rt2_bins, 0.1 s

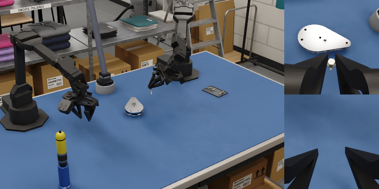R 418 -342 141, -8 16 -98, 91 41 0, 40. L 292 83 119, -36 -52 -77, -89 44 12, 10. Camera 1790 -1032 1016, -73 52 -45, 58 82 1

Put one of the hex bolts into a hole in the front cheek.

0 128 128 128 128 128 128 99 125 113 126 116 128 125 232
